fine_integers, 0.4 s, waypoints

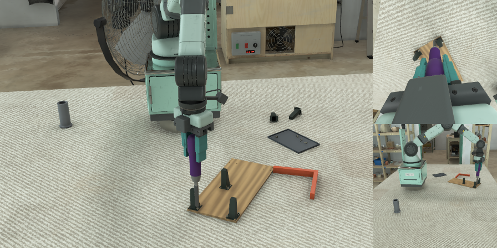R 592 18 183, 0 0 -100, -74 -67 0, 35. Camera 1819 -7 840, -91 0 -42, 3 100 -4
59185,1797,18310,-28673,12772,2,3493

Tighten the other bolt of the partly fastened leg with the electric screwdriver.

58720,1857,17776,-28675,12765,14,2497
